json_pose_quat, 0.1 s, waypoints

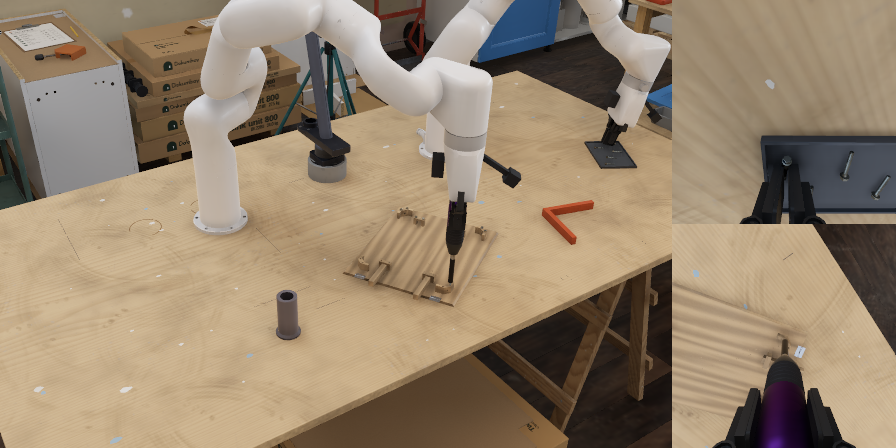R 566 -55 198, -1 0 -100, 78 -63 -1, 35. L 278 741 31, -13 -23 -97, 86 -50 0, 7. Camera 1516 -924 983, -71 45 -54, 53 85 0
{"right": {"position": [0.566, -0.055, 0.198], "rotation": [0.004, -0.902, -0.432, 0.004], "gripper": 0.035}, "left": {"position": [0.278, 0.741, 0.031], "rotation": [0.067, 0.860, 0.494, -0.113], "gripper": 0.007}}

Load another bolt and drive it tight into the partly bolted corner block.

{"right": {"position": [0.566, -0.056, 0.195], "rotation": [0.007, -0.902, -0.432, 0.000], "gripper": 0.000}, "left": {"position": [0.278, 0.741, 0.030], "rotation": [0.065, 0.862, 0.490, -0.114], "gripper": 0.009}}
